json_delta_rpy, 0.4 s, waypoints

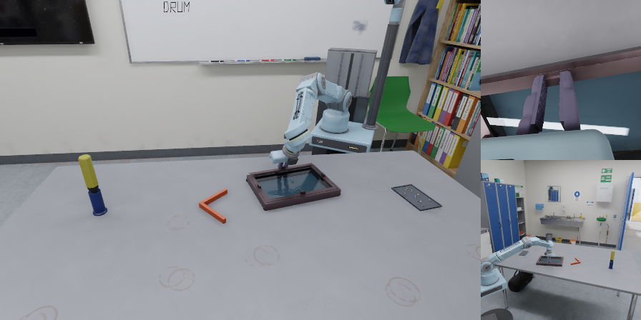R 680 -88 817, -30 -30 -90, -70 72 0, 16. Base. Camera 1702 220 1414, -78 -40 -48, -45 89 0

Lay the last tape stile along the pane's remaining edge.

{"arm": {"position": {"x": -0.2, "y": -1.1, "z": -8.3}, "grip": 0.00}}
